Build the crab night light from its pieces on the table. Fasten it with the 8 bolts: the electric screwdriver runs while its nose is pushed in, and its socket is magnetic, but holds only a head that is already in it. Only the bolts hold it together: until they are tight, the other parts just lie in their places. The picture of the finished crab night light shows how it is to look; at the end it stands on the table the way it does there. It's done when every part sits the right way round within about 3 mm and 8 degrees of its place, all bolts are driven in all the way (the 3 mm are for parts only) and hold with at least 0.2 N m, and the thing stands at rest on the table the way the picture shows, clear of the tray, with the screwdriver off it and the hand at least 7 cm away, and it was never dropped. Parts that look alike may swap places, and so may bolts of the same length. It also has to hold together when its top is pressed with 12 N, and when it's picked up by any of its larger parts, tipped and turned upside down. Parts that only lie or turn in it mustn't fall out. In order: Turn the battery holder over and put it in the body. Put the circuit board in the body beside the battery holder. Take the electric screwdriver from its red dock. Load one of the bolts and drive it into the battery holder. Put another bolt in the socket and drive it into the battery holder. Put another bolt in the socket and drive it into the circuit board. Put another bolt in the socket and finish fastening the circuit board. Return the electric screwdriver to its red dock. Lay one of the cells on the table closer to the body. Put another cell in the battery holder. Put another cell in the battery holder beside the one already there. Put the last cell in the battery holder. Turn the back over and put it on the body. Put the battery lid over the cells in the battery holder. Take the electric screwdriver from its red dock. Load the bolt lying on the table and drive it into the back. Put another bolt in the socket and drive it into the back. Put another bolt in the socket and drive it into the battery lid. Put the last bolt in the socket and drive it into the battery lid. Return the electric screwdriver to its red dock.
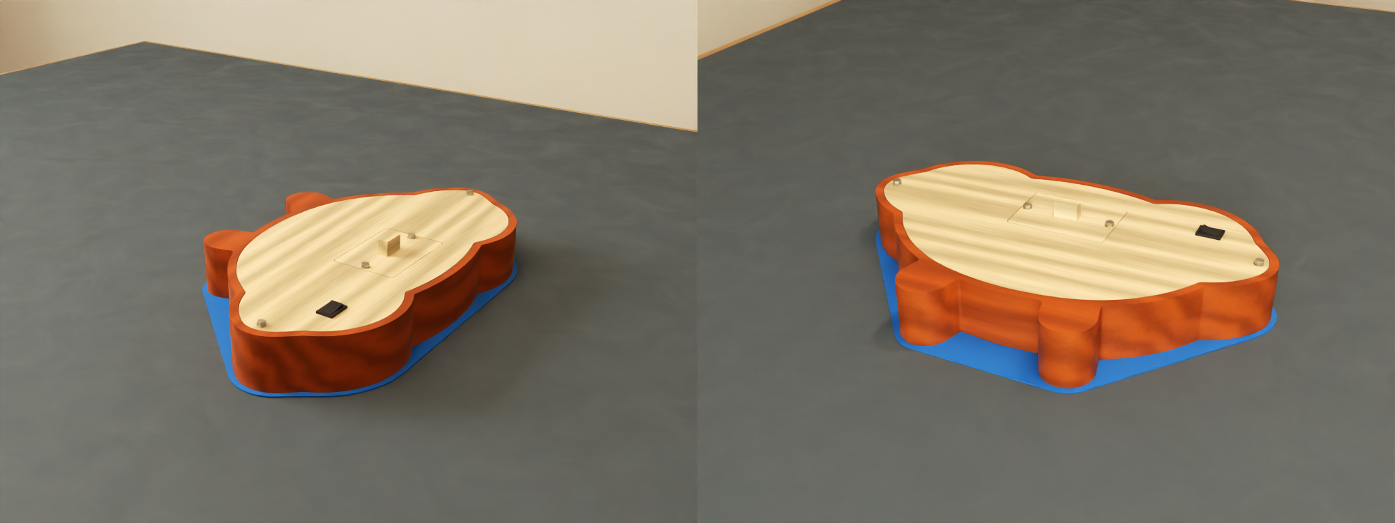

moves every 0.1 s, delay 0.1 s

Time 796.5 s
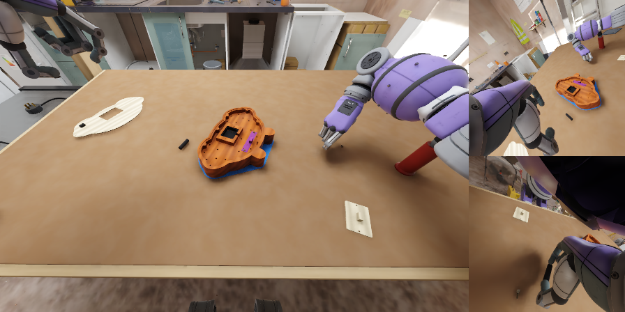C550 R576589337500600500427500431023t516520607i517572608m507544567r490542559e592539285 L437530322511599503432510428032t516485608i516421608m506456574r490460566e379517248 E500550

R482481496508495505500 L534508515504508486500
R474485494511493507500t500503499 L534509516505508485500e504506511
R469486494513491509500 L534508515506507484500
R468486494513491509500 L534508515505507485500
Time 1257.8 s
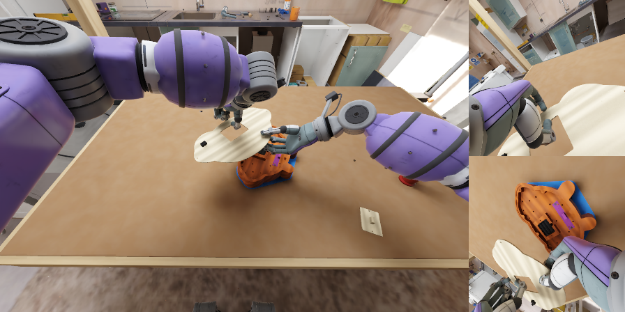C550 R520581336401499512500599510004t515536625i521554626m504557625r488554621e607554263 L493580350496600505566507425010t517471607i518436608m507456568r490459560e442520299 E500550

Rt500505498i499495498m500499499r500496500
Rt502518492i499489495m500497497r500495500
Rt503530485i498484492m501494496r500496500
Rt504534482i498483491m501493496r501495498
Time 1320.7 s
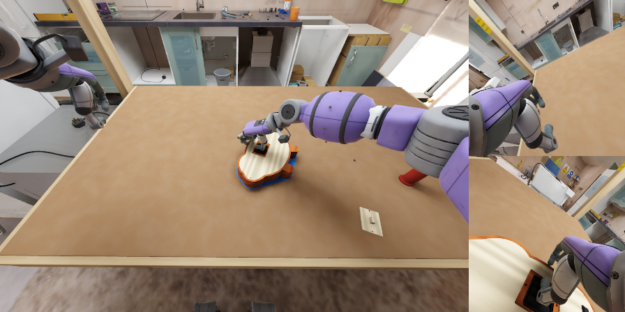C550 R513613356498600508408495540019t517523607i517570607m506543570r490541561e581541290 L424555322499600500535500406024t516480606i517426608m507456574r490460566e377516248 E500550

Ri500499500r500500503
hold
Rm500500501
hold
hold
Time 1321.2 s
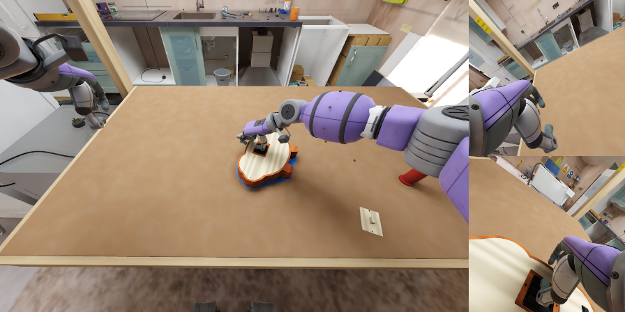C550 R513613356498600508408495540019t517523607i517571608m506543574r490540566e581541290 L424555322499600500535500406024t516480606i517426608m507456574r490460566e377516248 E500550

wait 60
R501495500
R501489500
R501481500
R501476498t500501500i500498500
R507476494t500505500i500495500
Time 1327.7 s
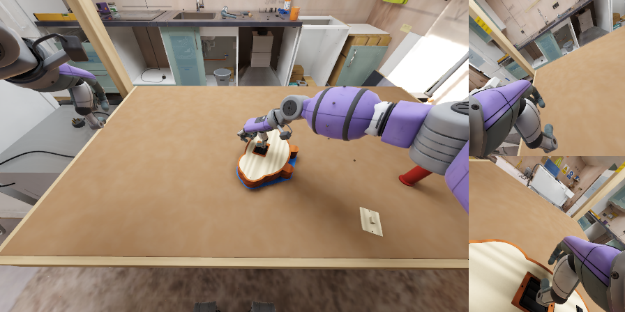C550 R514608356498600508408495540019t517523607i517571608m506543574r490540566e582539290 L424555322499600500535500406024t516480606i517426608m507456574r490460566e377516248 E500550

R514479488
R524485481499500500500i500495500e525486485
R532490475498499499500t500502500i500497500
R535492472
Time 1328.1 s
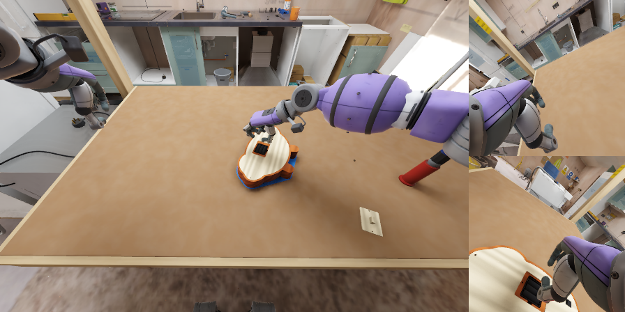C550 R520599351498600508408495540013t517527607i517566608m506543574r490540566e591533286 L424555322500600500535500406024t516480606i517426608m507456574r490460566e377516248 E500550

R537491470
R536490470499499500500t500501499i500496499m500500499
R535492469498499500500t500504497i501493497m500500497r500500497
R536493470t501508497i502491496e526494465
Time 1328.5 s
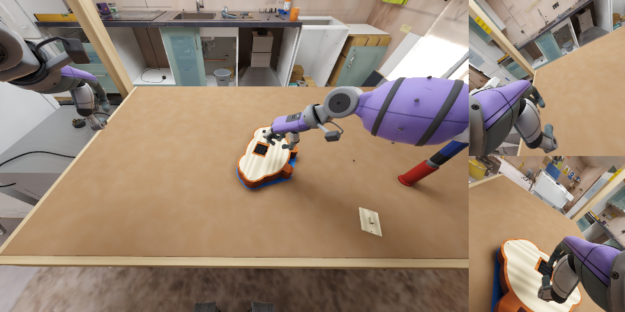C550 R535596338499600507408496539010t517529607i518564608m506543574r490540566e605531273 L424556323500600500535500406024t516480606i517426608m507456574r490460566e377517248 E500550

R536493470498499500500t501500501i500503501m500500502r500500501 Le500503500
R537494471t500498502m500500502e521497463
R538497472498499499500t500496502m500500502 Le500503500
R538501474m500500501e515497464
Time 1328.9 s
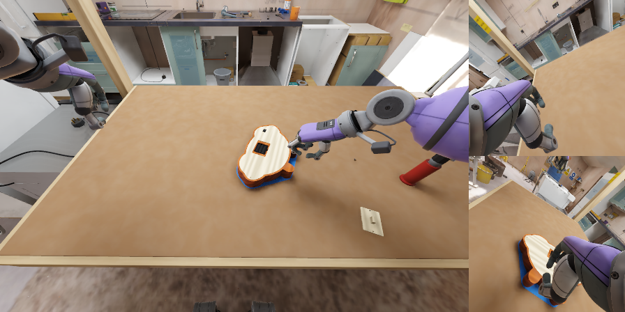C550 R553594334499600505408497538004t518533605i519560606m506543573r490540565e619531264 L427557331499600499535500406024t516480606i517426608m507456574r490460566e380517256 E500550

R537510471 Le499504500
R536509473499500500500
R536515471497499500500
R536514472
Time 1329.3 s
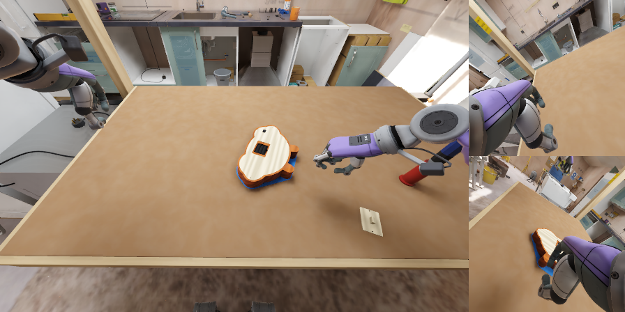C550 R571597321499600504408498538009t518530606i518564608m506543574r490540566e625531248 L427557331500600500535500406024t516480606i517426608m507456574r490460566e380519256 E500550

R536516472
R536516471499500499500
R535517472498499499500
R535517473
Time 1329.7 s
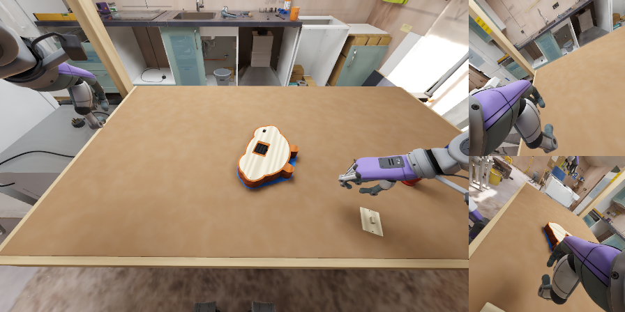C550 R585602310499600502407498537009t518530606i518564608m506543574r490540566e627531234 L427557331500600500535500406024t516480606i517426608m507456574r490460566e380518256 E500550

R535516473
R527516478499500499500
R517517485
R508517494
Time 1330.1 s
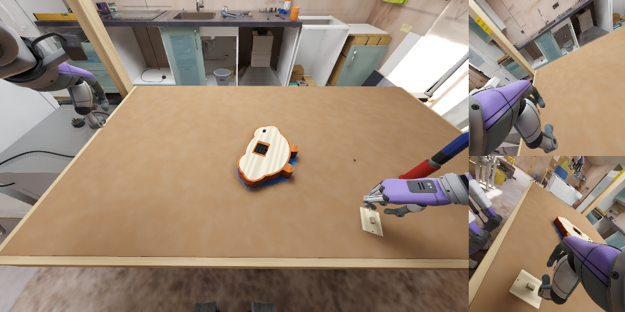C550 R601610297500600501407500537009t518530606i518564608m506543574r490540566e627530225 L427557331499600500535500406024t516480606i517426608m507456574r490460566e380518256 E500550

R503517499
R500512500
R500505500
hold
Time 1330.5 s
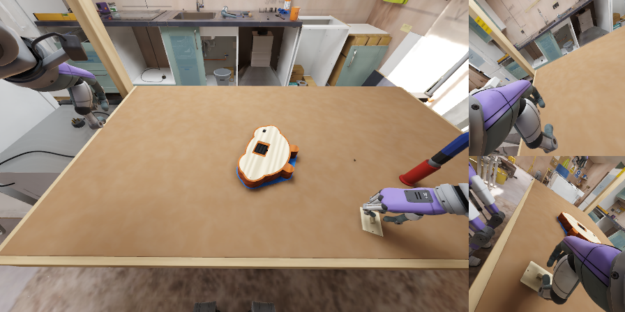C550 R603617296500600500407500537009t518530606i518564608m506543574r490541566e627531227 L427557331499600500535500406024t516480606i517426608m507456574r490460566e380518256 E500550

hold
hold
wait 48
R500502500
R500508500
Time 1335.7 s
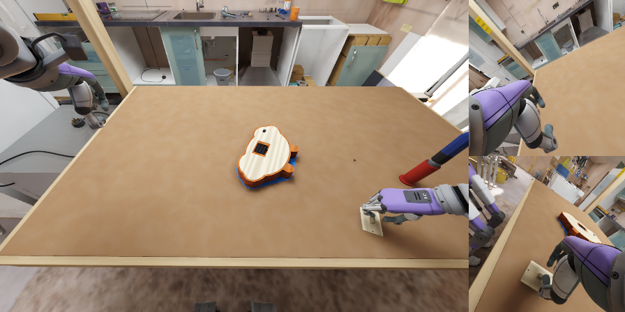C550 R603617296500600500407500537009t518530606i518564608m506543574r490540566e627531227 L427557331499600500535500406024t516480606i517426608m507456574r490460566e380518256 E500550

R500512500
R500512500
R499511500
R500509500
